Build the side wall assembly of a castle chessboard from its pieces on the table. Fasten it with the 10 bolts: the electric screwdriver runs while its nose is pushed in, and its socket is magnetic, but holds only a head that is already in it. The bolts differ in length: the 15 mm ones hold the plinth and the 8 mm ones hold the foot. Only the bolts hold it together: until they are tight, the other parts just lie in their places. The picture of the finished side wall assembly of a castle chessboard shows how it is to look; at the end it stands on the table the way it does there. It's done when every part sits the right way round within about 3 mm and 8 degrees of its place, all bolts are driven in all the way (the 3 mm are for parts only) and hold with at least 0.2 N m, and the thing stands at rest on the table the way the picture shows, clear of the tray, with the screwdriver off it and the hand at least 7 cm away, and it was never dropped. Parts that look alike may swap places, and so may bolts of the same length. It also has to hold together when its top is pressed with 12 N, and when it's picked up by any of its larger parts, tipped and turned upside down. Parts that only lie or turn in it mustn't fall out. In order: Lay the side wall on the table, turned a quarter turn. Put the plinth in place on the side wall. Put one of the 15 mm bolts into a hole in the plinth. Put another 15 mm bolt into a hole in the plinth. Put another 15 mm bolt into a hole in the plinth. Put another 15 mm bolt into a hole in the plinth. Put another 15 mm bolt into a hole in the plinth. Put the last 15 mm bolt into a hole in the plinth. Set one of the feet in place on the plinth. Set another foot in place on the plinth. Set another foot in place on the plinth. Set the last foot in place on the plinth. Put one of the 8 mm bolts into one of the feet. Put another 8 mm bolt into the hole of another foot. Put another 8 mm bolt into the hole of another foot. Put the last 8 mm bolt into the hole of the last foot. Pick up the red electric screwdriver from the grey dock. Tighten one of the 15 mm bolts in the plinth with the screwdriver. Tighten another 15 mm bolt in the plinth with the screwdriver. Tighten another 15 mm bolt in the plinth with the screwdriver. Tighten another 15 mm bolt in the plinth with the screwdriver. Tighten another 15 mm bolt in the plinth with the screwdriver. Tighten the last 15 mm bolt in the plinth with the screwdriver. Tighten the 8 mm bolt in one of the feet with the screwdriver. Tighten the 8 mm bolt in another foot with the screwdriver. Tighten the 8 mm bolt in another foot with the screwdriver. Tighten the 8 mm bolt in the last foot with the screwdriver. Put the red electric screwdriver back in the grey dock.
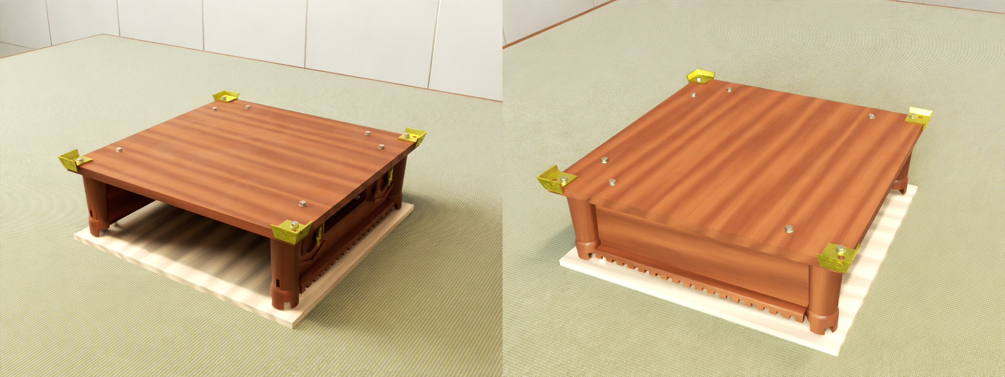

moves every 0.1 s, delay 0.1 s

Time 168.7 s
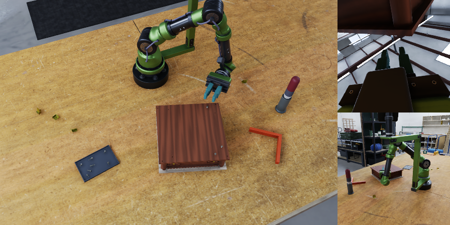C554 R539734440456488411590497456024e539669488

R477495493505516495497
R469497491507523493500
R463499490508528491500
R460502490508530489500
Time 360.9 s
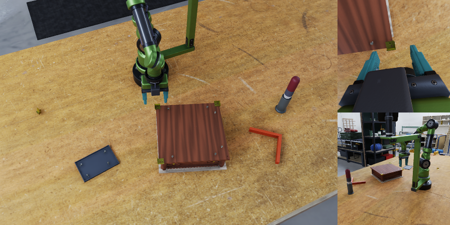C554 R485738439500600501401500487070e462640499

R460494506503479501500
R452497507504476502500
R447498507504475502500e477509512
R446500506504474503500
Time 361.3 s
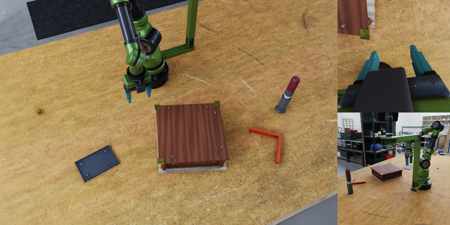C554 R467736441497600506410500457070e451643504

R446502506504474503500
R445502506503474504500
R445502506503474504500e486508510
R446503505503474504500
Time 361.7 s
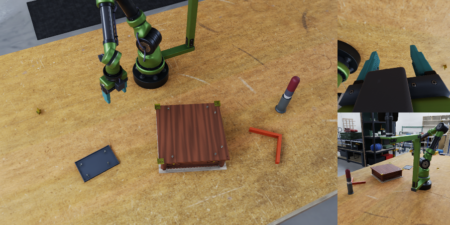C554 R443737443491599508433500426070e443647508

R447504504502474504500
R447505504502474505500
R447506505502474505500
R446507504501474505500
